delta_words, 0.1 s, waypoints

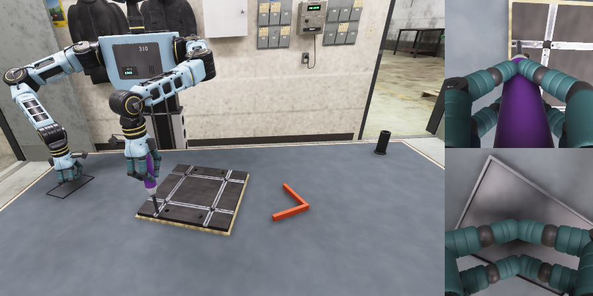R -639 540 798, 5 100 2, 20 0 -98, 0, tips 19 -6 108, 19 5 107, -19 5 108, -19 -5 107. L -240 381 578, 4 100 0, 24 -2 97, 0, tips 21 6 128, 19 -9 129, -19 -10 130, -19 13 130. Base. Camera 548, -2 46 89, 100 5 0

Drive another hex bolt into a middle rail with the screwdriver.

R left 1 up 18 near 1 tipaway 0 open 1t500505495i500491493m500490492r500509493 L right 1 down 5 tipaway 0t497491496i500518490m500521489r500477488 B500499500
